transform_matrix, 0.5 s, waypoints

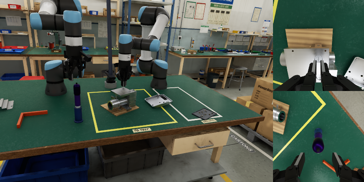R 511 -281 263, 0 0 -100, 71 -71 0, 58. L 361 13 160, 0 1 -100, -41 91 1, 8. Camera 1445 -292 544, -88 32 -36, 32 95 7
right matrix: 0.708 0.706 0.000 0.511 0.706 -0.708 0.002 -0.281 0.001 -0.001 -1.000 0.263; gripper: 0.058
left matrix: -0.913 -0.407 0.000 0.361 -0.407 0.913 0.006 0.013 -0.003 0.005 -1.000 0.160; gripper: 0.008

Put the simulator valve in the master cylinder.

left matrix: -0.913 -0.409 0.000 0.360 -0.409 0.913 0.004 0.013 -0.001 0.004 -1.000 0.146; gripper: 0.009
